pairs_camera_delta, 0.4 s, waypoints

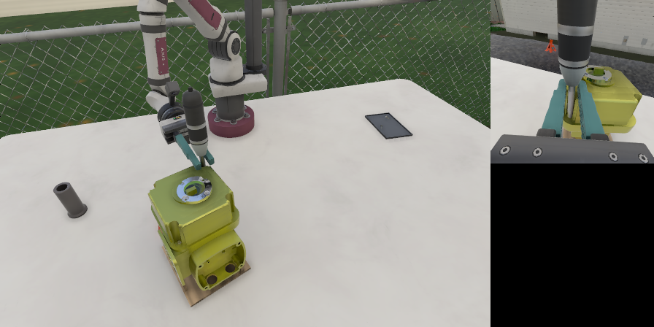R -85 -5 555, 52 65 -56, -85 37 -37, 17. Camera 561, -4 -76 -65

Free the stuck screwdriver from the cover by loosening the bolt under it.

position x=-2 y=+0 z=+0 rotation rx=+0.7 ry=+10.1 rz=+9.2
